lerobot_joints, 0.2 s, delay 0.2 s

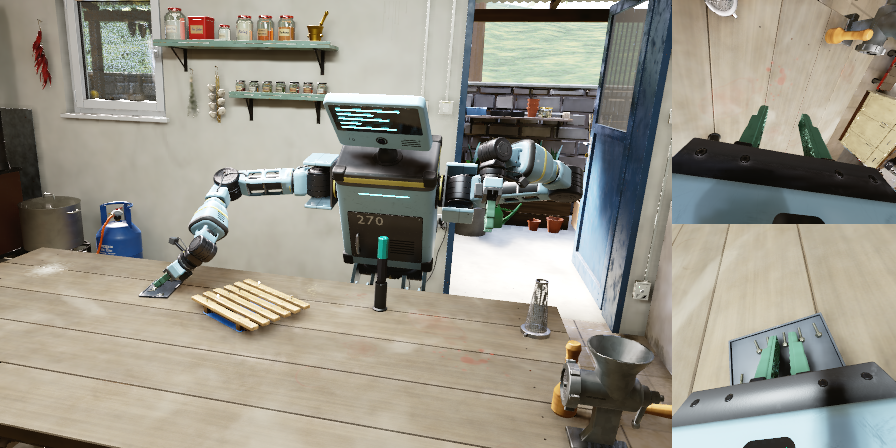R joints 112 83 -115 94 -146 75 120, 408 -712 20, 6 -77 -64, -100 -8 0, 14. L joints 152 71 -91 124 -85 93 143, 457 330 328, 42 0 -91, 91 0 42, 44. Torso joints 369. Base. Camera 1877 246 691, -94 -22 -26, -24 97 3
{"right_j1.pos": 112.2, "right_j2.pos": 83.1, "right_j3.pos": -114.8, "right_j4.pos": 94.1, "right_j5.pos": -145.5, "right_j6.pos": 75.2, "right_j7.pos": 120.0, "right_grip.pos": 13, "left_j1.pos": 151.7, "left_j2.pos": 70.8, "left_j3.pos": -91.3, "left_j4.pos": 123.5, "left_j5.pos": -85.1, "left_j6.pos": 93.1, "left_j7.pos": 142.7, "left_grip.pos": 40, "t1.pos": 368.7, "forward.pos": 0.0, "left.pos": 0.0, "turn_left.pos": 0.0}

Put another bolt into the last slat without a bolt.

{"right_j1.pos": 111.8, "right_j2.pos": 82.7, "right_j3.pos": -114.9, "right_j4.pos": 93.6, "right_j5.pos": -145.6, "right_j6.pos": 74.8, "right_j7.pos": 120.4, "right_grip.pos": 0, "left_j1.pos": 151.7, "left_j2.pos": 70.7, "left_j3.pos": -91.3, "left_j4.pos": 123.5, "left_j5.pos": -85.1, "left_j6.pos": 93.1, "left_j7.pos": 142.8, "left_grip.pos": 40, "t1.pos": 368.7, "forward.pos": 0.0, "left.pos": -0.1, "turn_left.pos": 0.0}
